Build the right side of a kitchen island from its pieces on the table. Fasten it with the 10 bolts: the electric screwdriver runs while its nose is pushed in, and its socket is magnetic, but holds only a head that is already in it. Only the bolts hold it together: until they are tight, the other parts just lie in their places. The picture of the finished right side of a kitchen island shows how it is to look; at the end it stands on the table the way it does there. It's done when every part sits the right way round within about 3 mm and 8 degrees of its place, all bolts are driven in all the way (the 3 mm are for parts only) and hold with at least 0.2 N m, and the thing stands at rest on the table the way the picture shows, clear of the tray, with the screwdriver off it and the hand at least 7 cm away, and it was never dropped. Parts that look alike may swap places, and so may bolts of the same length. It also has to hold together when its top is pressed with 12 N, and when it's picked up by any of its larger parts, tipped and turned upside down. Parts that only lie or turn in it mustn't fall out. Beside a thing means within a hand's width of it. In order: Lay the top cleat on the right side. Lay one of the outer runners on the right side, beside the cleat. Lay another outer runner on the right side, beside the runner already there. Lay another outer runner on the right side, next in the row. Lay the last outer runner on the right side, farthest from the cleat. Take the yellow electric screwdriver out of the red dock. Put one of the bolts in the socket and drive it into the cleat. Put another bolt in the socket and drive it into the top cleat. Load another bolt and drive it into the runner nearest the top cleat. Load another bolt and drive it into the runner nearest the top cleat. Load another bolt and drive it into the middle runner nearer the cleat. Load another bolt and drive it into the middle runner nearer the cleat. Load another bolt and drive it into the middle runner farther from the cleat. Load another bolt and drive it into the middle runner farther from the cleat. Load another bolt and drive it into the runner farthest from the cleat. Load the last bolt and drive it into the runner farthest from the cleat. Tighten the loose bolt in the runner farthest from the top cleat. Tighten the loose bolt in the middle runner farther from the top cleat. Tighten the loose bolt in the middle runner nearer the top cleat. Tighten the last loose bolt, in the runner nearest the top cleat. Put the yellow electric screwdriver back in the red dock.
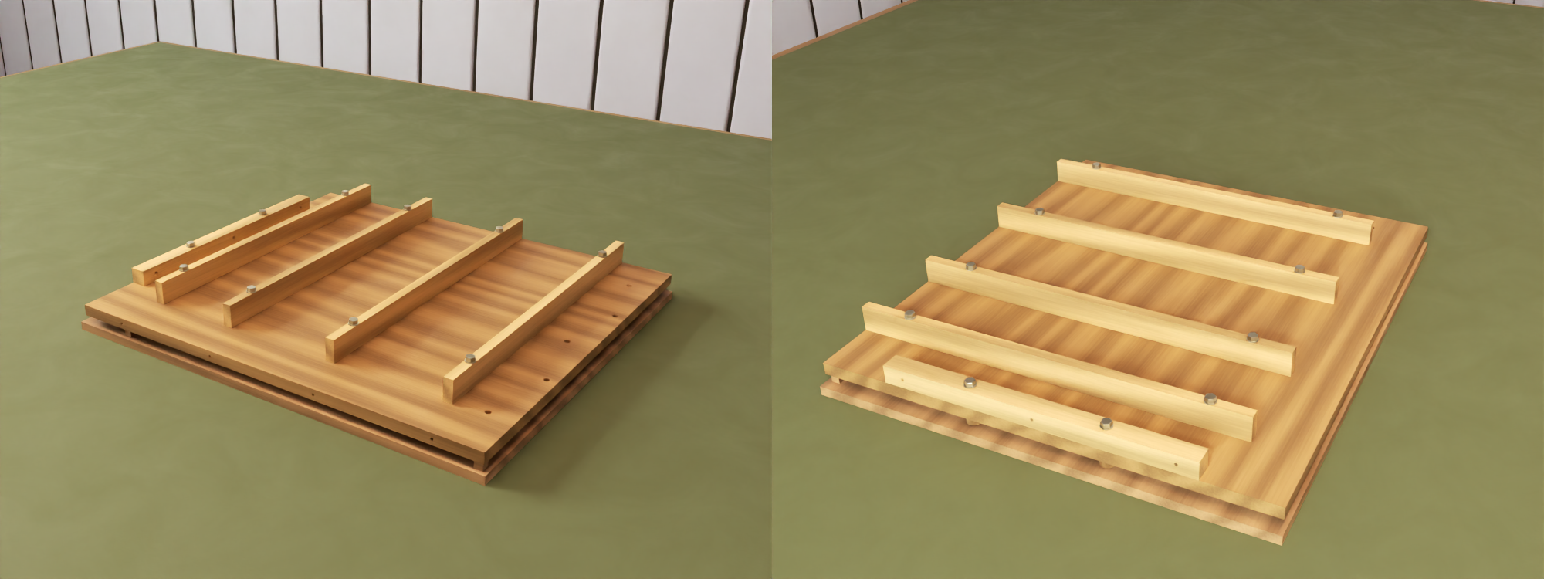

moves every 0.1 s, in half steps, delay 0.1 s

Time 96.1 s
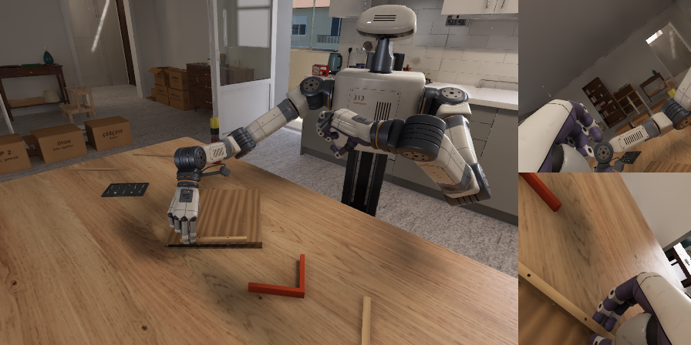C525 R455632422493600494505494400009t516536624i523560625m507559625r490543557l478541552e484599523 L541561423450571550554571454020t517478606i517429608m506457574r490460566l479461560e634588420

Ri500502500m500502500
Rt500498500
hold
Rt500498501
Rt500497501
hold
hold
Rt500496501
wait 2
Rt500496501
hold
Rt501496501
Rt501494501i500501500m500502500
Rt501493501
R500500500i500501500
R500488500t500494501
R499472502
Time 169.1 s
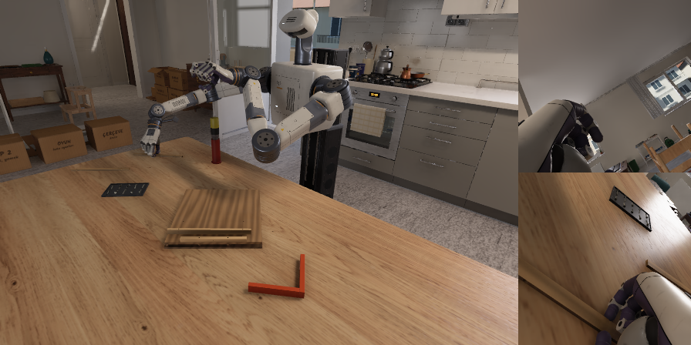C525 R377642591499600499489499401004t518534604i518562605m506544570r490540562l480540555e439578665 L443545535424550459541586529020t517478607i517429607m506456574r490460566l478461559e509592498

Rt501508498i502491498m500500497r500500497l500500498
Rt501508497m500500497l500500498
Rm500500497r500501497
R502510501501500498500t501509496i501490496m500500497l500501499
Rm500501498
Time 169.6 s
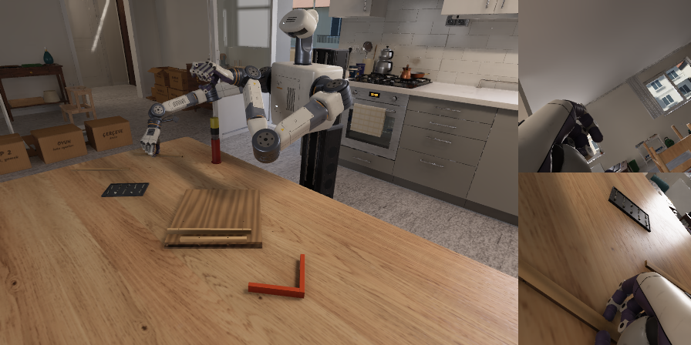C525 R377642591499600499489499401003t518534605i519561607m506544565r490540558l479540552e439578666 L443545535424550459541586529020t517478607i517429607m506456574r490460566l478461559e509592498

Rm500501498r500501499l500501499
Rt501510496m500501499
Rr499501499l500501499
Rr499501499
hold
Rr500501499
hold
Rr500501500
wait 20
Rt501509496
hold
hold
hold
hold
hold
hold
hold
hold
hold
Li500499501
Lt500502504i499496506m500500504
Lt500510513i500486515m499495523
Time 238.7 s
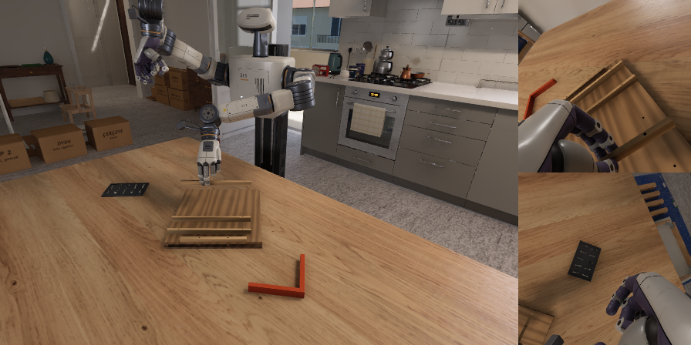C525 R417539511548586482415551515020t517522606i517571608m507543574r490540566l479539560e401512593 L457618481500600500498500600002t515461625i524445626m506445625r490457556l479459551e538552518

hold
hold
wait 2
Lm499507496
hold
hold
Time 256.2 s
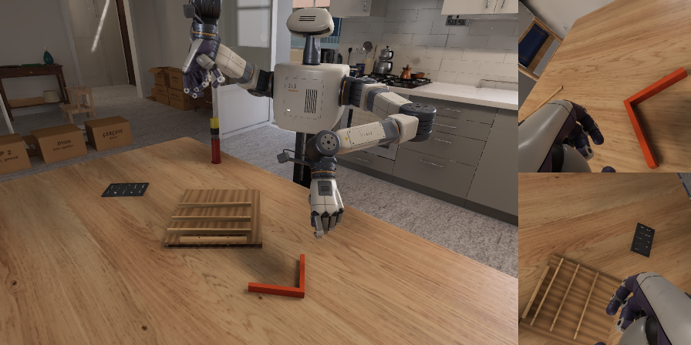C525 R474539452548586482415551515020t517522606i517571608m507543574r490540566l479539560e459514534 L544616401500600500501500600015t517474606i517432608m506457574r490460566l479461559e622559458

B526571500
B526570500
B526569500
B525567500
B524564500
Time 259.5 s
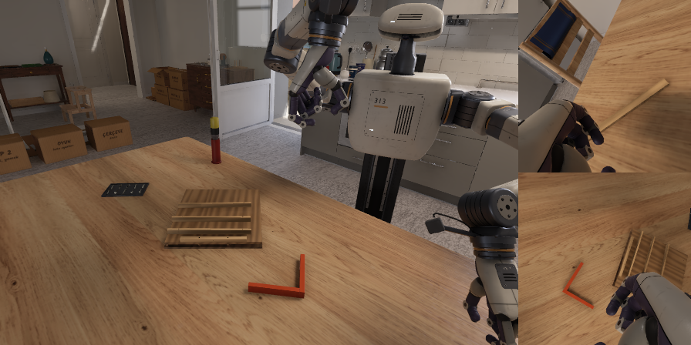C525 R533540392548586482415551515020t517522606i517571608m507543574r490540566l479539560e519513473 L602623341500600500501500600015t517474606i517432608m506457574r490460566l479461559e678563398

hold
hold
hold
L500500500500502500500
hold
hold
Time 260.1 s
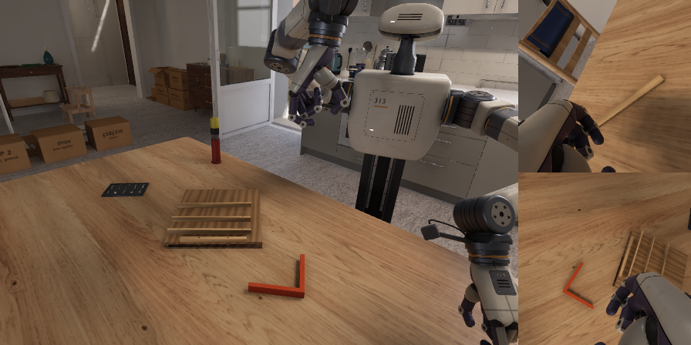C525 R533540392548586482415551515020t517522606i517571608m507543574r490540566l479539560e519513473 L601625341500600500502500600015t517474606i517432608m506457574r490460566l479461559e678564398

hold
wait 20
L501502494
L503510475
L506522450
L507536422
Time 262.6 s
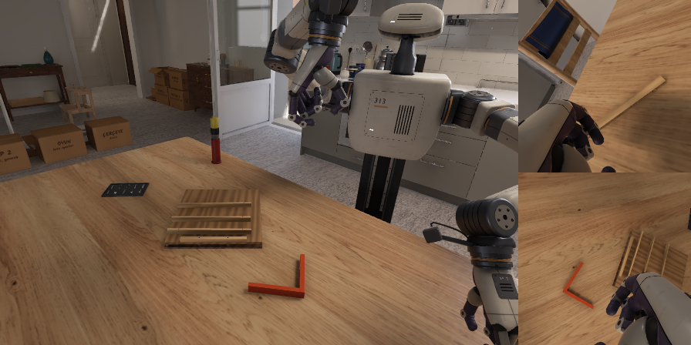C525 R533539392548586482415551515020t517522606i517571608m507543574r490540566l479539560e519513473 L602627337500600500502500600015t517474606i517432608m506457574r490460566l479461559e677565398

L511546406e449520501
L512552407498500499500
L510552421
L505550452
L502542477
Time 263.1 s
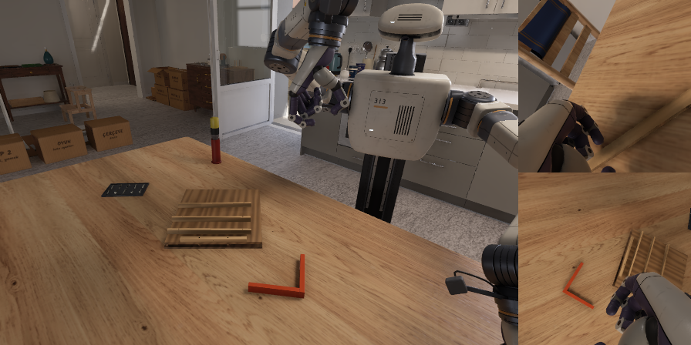C525 R533540392548586482415551515020t517522606i517571608m507543574r490540566l479539560e519514473 L604638318500600500502500600015t517474606i517432608m506457574r490460566l479461559e663571399

L501526494
hold
hold
hold
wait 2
L500502500
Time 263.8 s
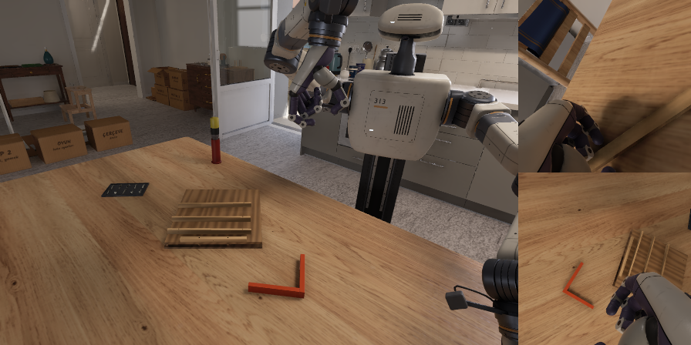C525 R533540392548586482415551515020t517522606i517571608m507543574r490540566l479539560e519514473 L604641317500600500502500600015t517474606i517432608m506457574r490460566l479461559e661573400

L500504500
L500506500
L500508500
hold
L499508502t501495500i501505500
Lt500496499i500503499
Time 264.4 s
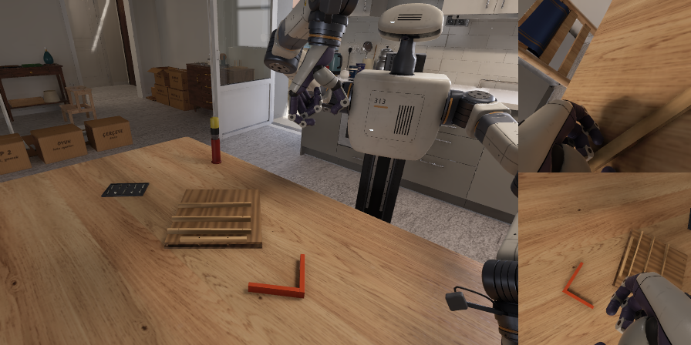C525 R533539392548586482415551515020t517522606i517571608m507543574r490540566l479539560e519514473 L604642317500600499502501600015t517474606i517432607m506457574r490460566l479461559e661573400

Lt501492498i501507498m500500497r500500497l500500498
L500508500t501489496i501509496l501500497
Lm500500497r500500497
Lt501493498i501506498m500500497r500500497l501499498
L500506500i501507498m500500497l500500498
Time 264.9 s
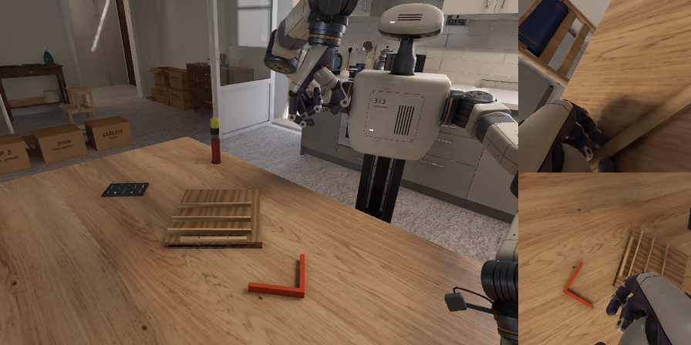C525 R533539392548586482415551515020t517522606i517571608m507543574r490540566l479539560e519514473 L604642317500600499502501600004t518466604i518438605m506457570r490460562l479460556e661574400

Lt501493498m500500497r500500497l500500498
L500508500t501492497i502509497m500500497r500499497l500500498
Lt501491497m500500497l500499498
Lm500500497r500499497l500499498
Ll500499498
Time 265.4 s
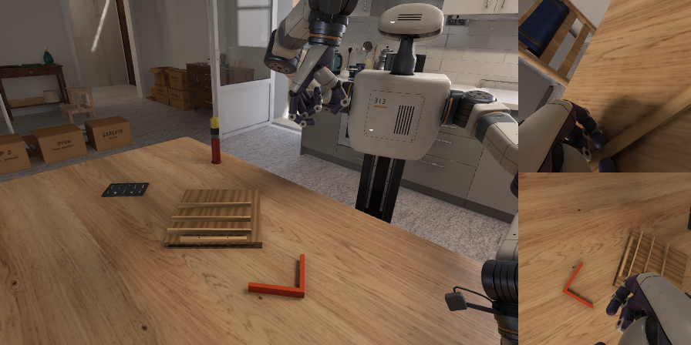C525 R533539392548586482415551515020t517522606i517571608m507543574r490540566l479539560e519514473 L604642317500600499502501600003t518466605i519439606m506457565r490459558l479460553e661574400

L500510500i501509496m500499498r500499498
Ll500499499
Lm500499499r500499499
Lm500499499r500499499
hold
hold
hold
hold
hold
hold
Lt501491496
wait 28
Ri500501500
Rt501498503i499504505m500500503
Rt501491512i500513514m499503519
Rt500478517i503525516m498524541
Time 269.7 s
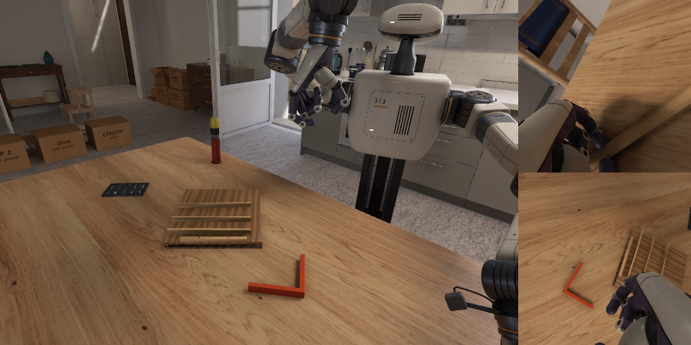C525 R533539392548586482415551515025t517520611i516576614m506543580r490540566l479539560e519514473 L604642317500600499502501600004t518466605i519439606m506455562r490457556l478458551e661574400

Rt499470513i505525511m499547545
Rt501476505i505517503m501558530
Rt498486499i504506500m502537510
Ri503505499m501521500
hold
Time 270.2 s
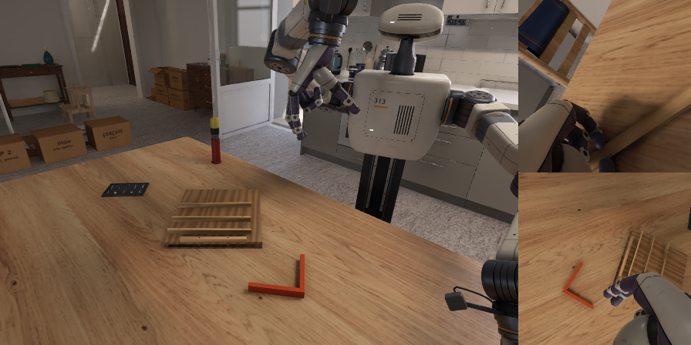C525 R533539392548586482415551515096t516489623i523603625m506602625r490540566l479539560e519514473 L604642317500600499502501600004t518466605i519439606m506455562r490457556l478458551e661574400

Rm500505500
hold
R501502498499498502500t500512501i500490501m500491500 L500508500
R500500504494490504500t500517501i500484501m500488500 L500500500
R501498512486480507500t500515501i500486501m500488500 L500488500
R503494521477468511500t500513500i500488500m500488500 L499468502
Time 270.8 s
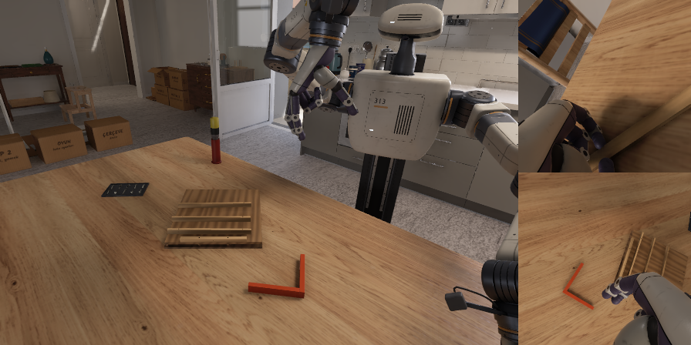C525 R534539392547586482414550510079t515501624i524593625m506597625r490540566l479539560e516514476 L604642317500600500502500600004t518466606i519439607m506455562r490457556l478458551e661573400

R506492529471460515500t500514500i500488500m500488500 L497446507499502502500
R509490533467456518500t500514500i500489500m500488500 L487430523497514507500
R509492533467454518500t500512500i500488500m500488500 L477426540497526512500
R508494530469454519500t500509500i500488500m500488500 L468428556494540517500t501490495i501510496
R508494530469454519500t500508500i500489500m500488500e452516566 L461430566495546520500e579474501
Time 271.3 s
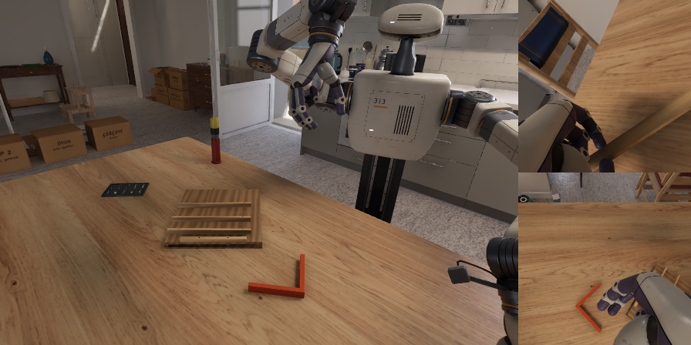C525 R535538399543587476411535470043t515520624i524576626m506579625r490540566l479539560e502516491 L601628322495600498513503599004t518466606i519439607m506455562r490457556l478458551e674567398

R507494532470454517500t500502500i500495500m500495500 L457432573494550522500
R509492533468454516500t500502500i500497500m500495500 L455432578494550522500i502510495
R507492532468454516500i500498500m500499500 L457434575494550523500
R508494530467454518500t500506499i500496499m500497499r500500499l500500498 L456436570494550522500
R506494529467454518500t501511497i499494498m500495498r500500497l501500497 L457436568494550522500
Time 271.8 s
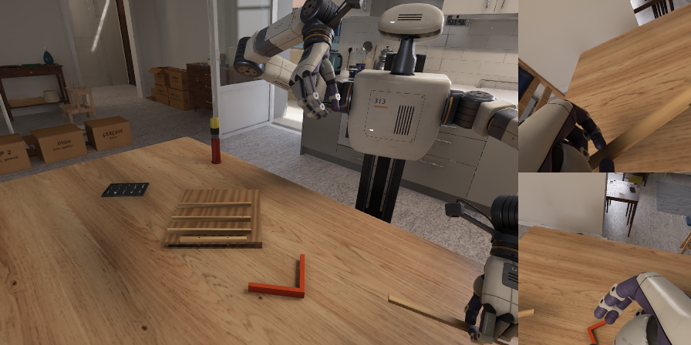C525 R537536406540586469427509432028t515525624i524567626m506569625r490540566l479539560e492523506 L590612339477597497550514586004t518466606i518439607m506455562r490457556l478458551e688564400

R506494529468456516500t501512497m500494498 L457436568494550522500
R505494531468454516500t500497501i500503501m500500501r500500501l500500501e471540562 L456434570495552524500e518494504
R507494532468454516500 L455434569495552524500
R507494532468454516500 L454436571494550523500
R505494531467454518500l500500501 L453438573494550522500
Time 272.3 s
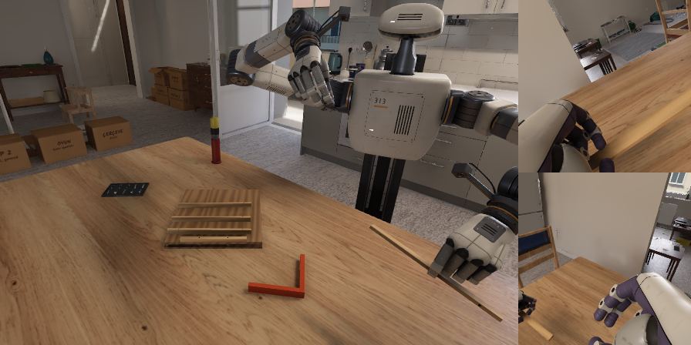C525 R539534414541583461458479412024t515528624i523566625m506567625r490540565l479539559e486532520 L579596356460592506576529558004t518466606i518439607m506455562r490457556l478458551e692563401

R505494531467454518500 L454438576494550522500
R505494531467454518500 L452438575494550522500
R505494531470454517500 L453438573494550523500
R504494529470454517500 L450436570494550523500t500490495
R504494529468454516500 L451434568494550522500
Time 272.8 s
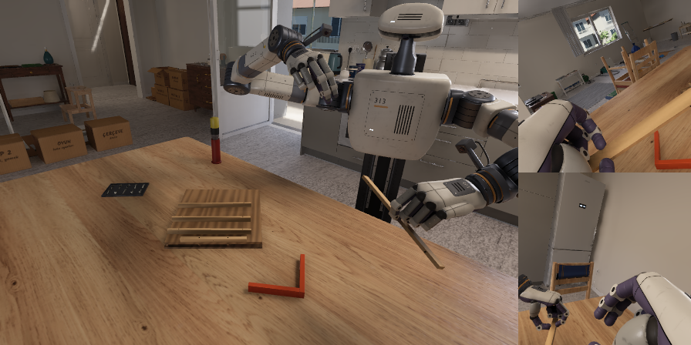C525 R540532421544578456498452412025t515527624i523567626m506567625r490540566l479539560e483542530 L567581374450584519586547522004t518466606i518440607m506455562r490457556l478458551e685569400

R503496528467452518500 L450436570494552522500e431512492
R503494528467454518500e498532514 L452436570494550522500
R506494529467454518500 L450436570494550522500
R510496527467454518500 L451434568493550521500
R515506520470456517500 L450434565493550521500
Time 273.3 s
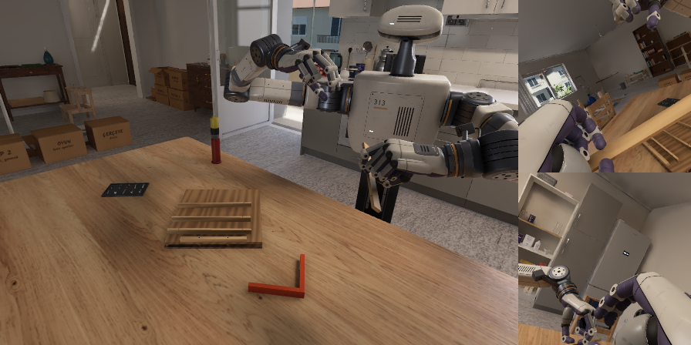C525 R541530428550573453536433435025t515527624i523567626m506567625r490540566l479539560e482550533 L555565392447576537577562484004t518466606i518439607m506455562r490457556l478458551e666571399

R527528499477466511500 L453440564494546522500
R539544483485478509500 L457446559496542518500e413476512
R540546475491488505500 L467456548496534514500
R532534479 L478468534498524510500
R517520488 L488484521
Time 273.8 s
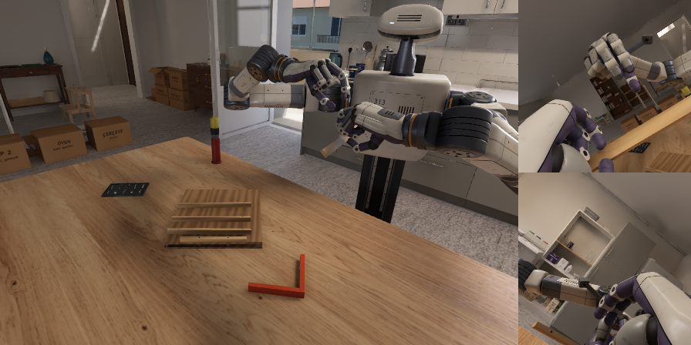C525 R548537426554570453553429455025t515527624i523567626m506567625r490540566l479539560e482555526 L545551406451571551557570457004t518466606i518439607m506455562r490457556l478458551e646566401

L496494509499504502500
Lt501490495
hold
hold
Li502510494
hold
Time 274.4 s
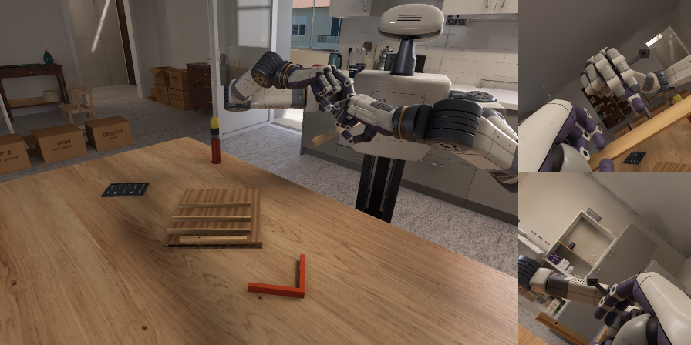C525 R550539425554570453553429455025t515527624i523567626m506567625r490540566l479539560e482555526 L545550408452570552554571455004t518466606i518439607m506455562r490457556l478458551e645566401

hold
hold
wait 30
R503506497
R510524492500498500500
R518540484500496500500
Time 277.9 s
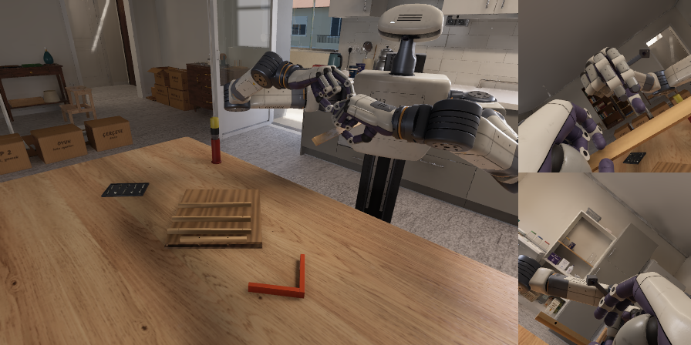C525 R551541425554570454554429455025t515527624i523567626m506567625r490540566l479539560e482556525 L545550408452570552554571455004t518466606i518440607m506455562r490457556l478458551e645566401

R522542481
R521532483500498500500
R513518491
hold
hold
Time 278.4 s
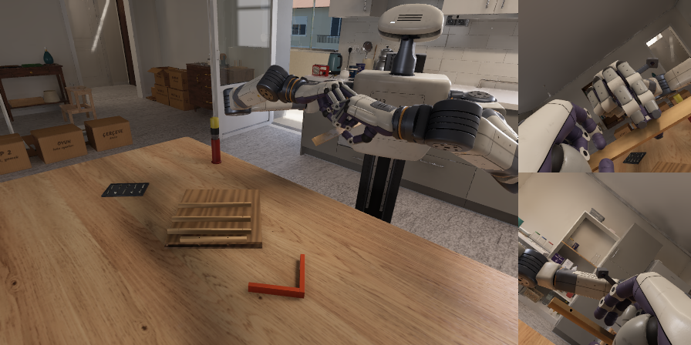C525 R554547421555570455554429456025t515527624i523567626m506567625r490540566l479539560e483559522 L545550408452570552554571455004t518466606i518440607m506455562r490457556l478458551e645566401

Rt500503500i500497500m500498500
Rt500506500i500495500m500495500 Lt502490495
Ri500494500
Rt500505500i500494500m500495500
Rt500504500i500494500m500495500
Rt500504500i500494500m500495500
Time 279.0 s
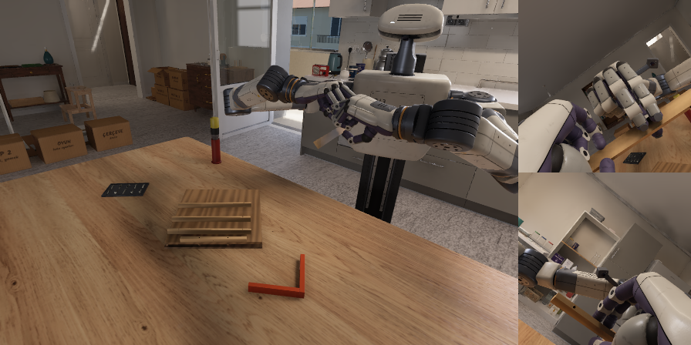C525 R554547421555570455554429456013t515533624i523560626m506561625r490540566l479539560e483559522 L545550408452570552554571455004t519466606i519440607m506455562r490457556l478458551e645566401

Rt500504500i500494500m500495500 Lt500490495
Rt500505500i500494500m500495500
Rt500505500i500494500m500495500
Rt500500499i500499499m500494500
Rt500506498i499495498m500498499
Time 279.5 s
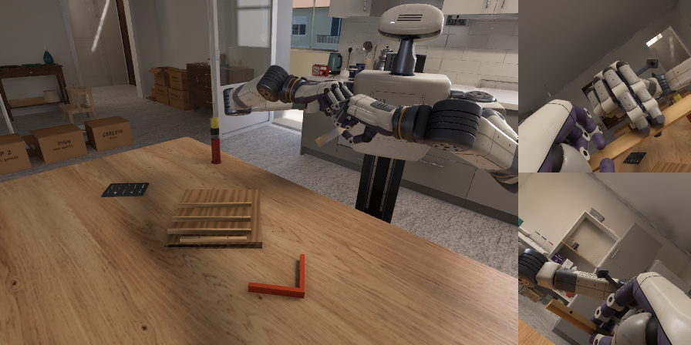C525 R554547421555570455554429456003t515536625i524554627m506555626r490540566l479539560e483559522 L545550408452570552554571455004t518466606i519440607m506455562r490457556l478458551e645566401

Rt501512496i499495498m500497497r500500498l500500498
Rt502519494i499496498m500497497r500500497l501500497
Rt502518494
Rt502516494i499496498r500500497l501501497
Rt502516495i499496498r500500497
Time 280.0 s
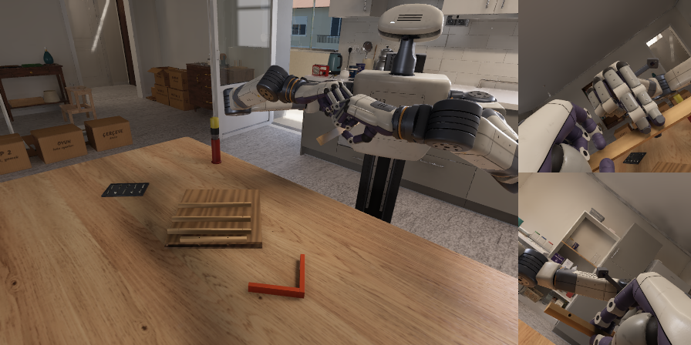C525 R554547421555570455554429456002t515536625i523551626m506553625r490540563l479539557e483559522 L545550408452570552554571455004t518466606i519440607m506455562r490457556l478458551e645566401

Ri499496498l500500498
Ri499496498r500500497l500500498
Ri499496498l500500498
Ri499496498r500501497l500501498
Ri499496498l500501498
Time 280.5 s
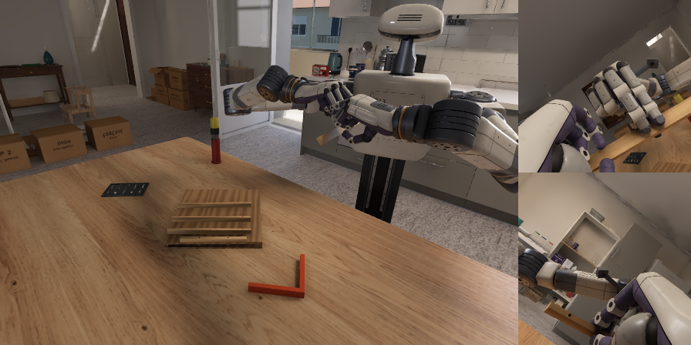C525 R554547421555570455554429456002t515536625i524551626m506553625r490541559l479540553e483559522 L545550408452570552554571455004t518466606i519440607m506455562r490457556l478458551e645566401

Ri499496498r500501498
Ri499496498r500501498l500501499
Ri499496498
Ri499496498r500501499
Ri499496498r500501499
Ri499496498
Ri499496498
Ri499496498
Ri499496498
Ri499496498
Ri499496498
Rt503516495i499496498
Ri499496498
Ri499496498
Rt503516494i499496498
Ri499496498
Ri499496498
Ri499496498
Ri499496498
Ri499496498
Rm499498499
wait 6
Rt503517495
hold
hold
Lt500495498i501505498
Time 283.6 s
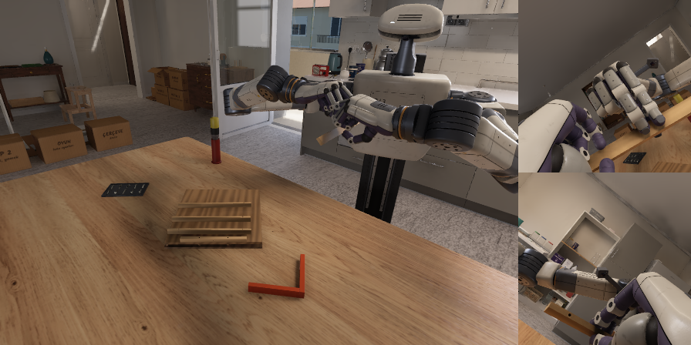C525 R554547421555570455554429456002t515536625i524551626m506554625r490543556l479541551e483559522 L545550408452570552554571455004t518466606i519440607m506455562r490457556l478458551e645566401

Lt501500500i500501500
Lt500502500i500498500
Lt500505501i500496500
Lt499510501i499489500m500501503r500501502l500501501
Lt498511501i498490500m500501506r500503503l500502504
Rt503516494 Lt498507501r500502506l500501503
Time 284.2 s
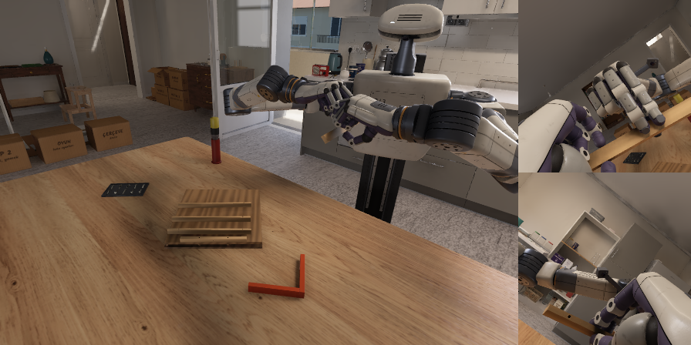C525 R554547421555570455554429456002t515536625i524551626m506555625r490543556l479541551e483559522 L545550408452570552554571455015t518473607i518432607m506455564r490458557l478459552e645566401

Rm500496498 Lt499502499i499498500m500500506r500501504l500501505
Lm500500506
Lr500500502l501501504
Ri498496498 Lm500500503r500500502
Ri498496498 Lr500500502
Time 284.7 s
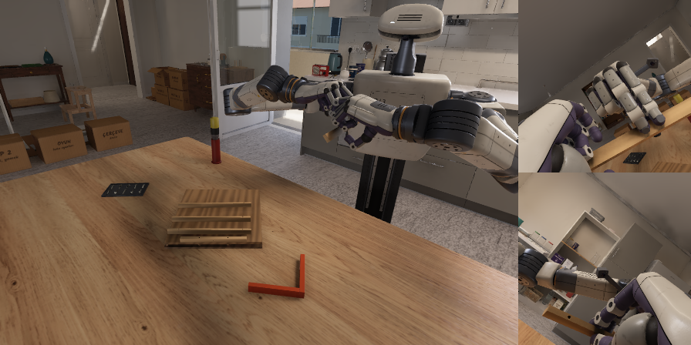C525 R554547421555570455554429456002t515536625i524551626m506555625r490543556l479541551e483559522 L545550408452570552554571455021t517478606i517428607m506456573r490460563l479461558e645566401

Ri499496498 L505492494r500500502l500500501
Ri499495498 L517476482r500500502
R492496494499504497500 L526464472r500500502
R477490483494516493500 L529460471
R455482468489528486500 L522470477
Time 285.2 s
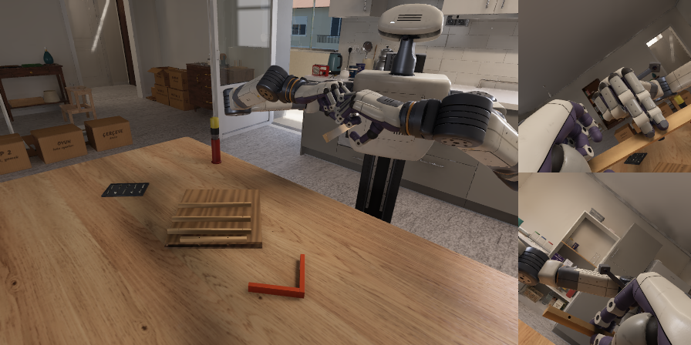C525 R553547421555569453553428455002t515536625i524551626m506555625r490543556l479541551e483559522 L548545405452570552554571455021t517478606i517428607m506456574r490460566l479461559e646563401

R440476459482540481500 L510484489
R427470453478546477500
R422468455474548475500
R421462466469544472500
R421456485462538473500
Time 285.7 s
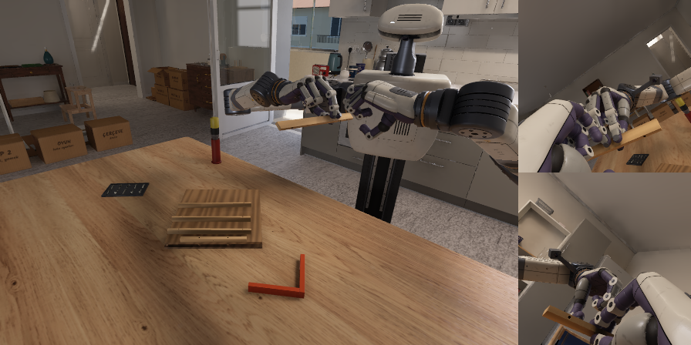C525 R537540410545551427524414455002t515536625i524551626m506555625r490543556l479541551e482561529 L550542402452570552554571455021t517478606i517428607m506456574r490460566l479461559e646561401

R428454504460530477500
R436460519462522482500
R446464526463516485500
R455474536463508489500
R462484553462502496500e569652475
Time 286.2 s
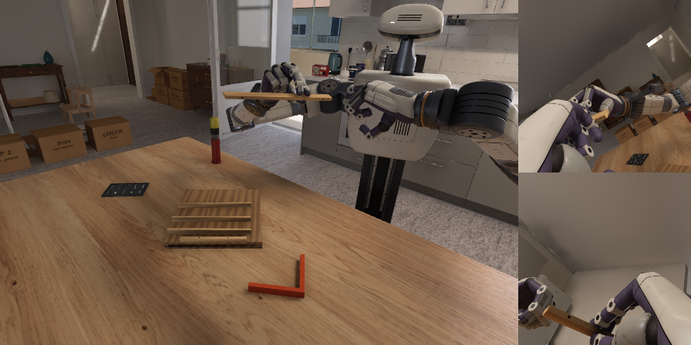C525 R521528412534518408501402482002t515536625i524551626m506555625r490543556l479541551e488587529 L550542402452570552554571455021t517478606i517428607m506456574r490460566l479461559e646561401

R468496569463496503500
R478516580468492512500
R487542584479486521500
R500568577496482529500
R511586567511482534500t504516495e518518566
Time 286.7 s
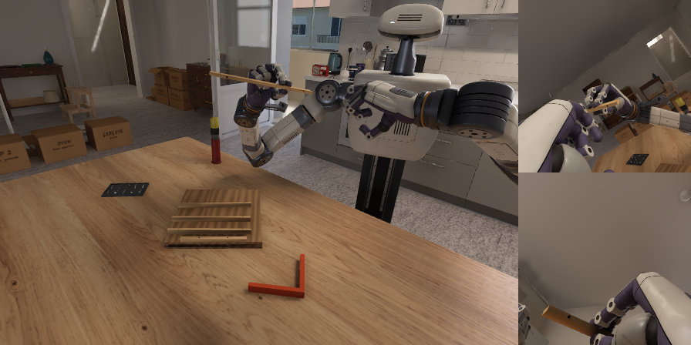C525 R515531429538499408509400505001t515537624i524551626m506555625r490543556l479541551e505613529 L550542402452570552554571455021t517478606i517428607m506456574r490460566l479461559e646561401

R513598559523484535500
R509600553530488531500
R498602547536492528500t504516494e492470593
R488600541542498524500
R478596538546502519500
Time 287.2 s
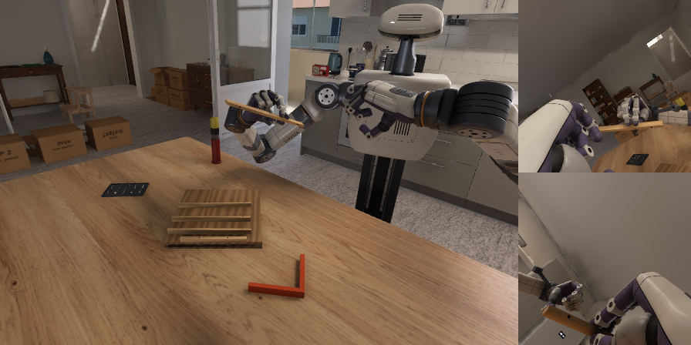C525 R516556442543528414533407486001t515537625i524551626m506555625r490543556l479541551e505609551 L550542402452570552554571455021t517478606i517428607m506456574r490460566l479461559e646561401

R472594538547506517500
R468594540548510516500e493442578
R465592541548512516500
R461590546549516514500
R456584548550518512500
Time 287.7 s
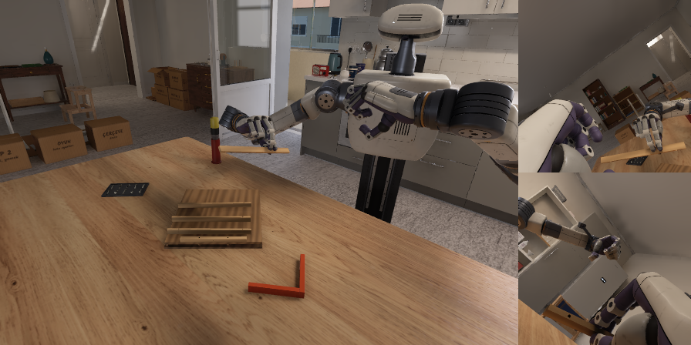C525 R508580452531564430542424450001t515537624i524551626m506555625r490543556l479541551e504597569 L550542402452570552554571455021t517478606i517428607m506456574r490460566l479461559e646561401

R453580553549522509500e507450556
R452576557549526509500
R448572564549530509500
R447566568547532508500
R444564569548534507500
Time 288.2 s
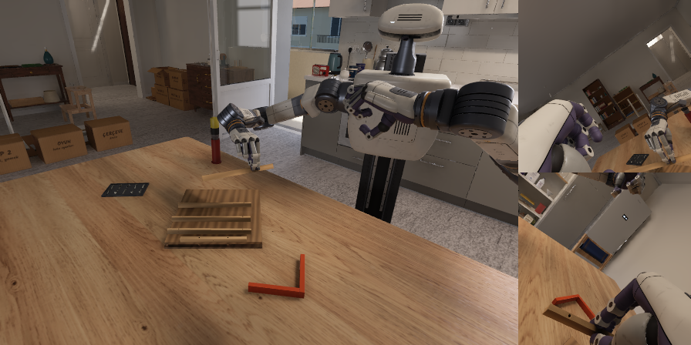C525 R496599467514589456532454417001t515537624i524551626m506555625r490543556l479541551e507587581 L550542402452570552554571455021t517478606i517428607m506456574r490460566l479461559e646561401

R442562568546534506500
R444558564546532506500
R446556563543530507500
R454548551537526506500
R464536539529520504500
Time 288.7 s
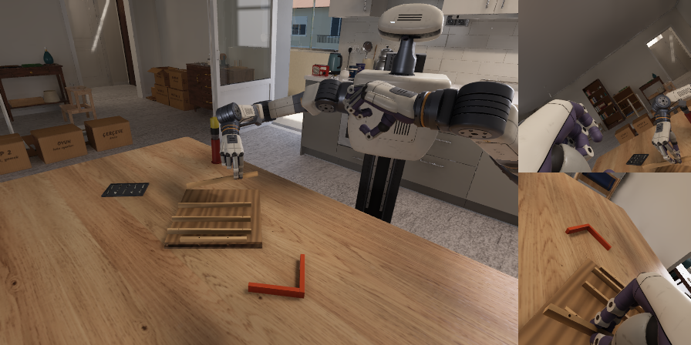C525 R482614484503599489509489401001t515537624i524551626m506555625r490543556l479541551e509582586 L550542402452570552554571455021t517478606i517428607m506456574r490460566l479461559e646561401

R478522523516512503500
R490510511508506502500
hold
hold
hold
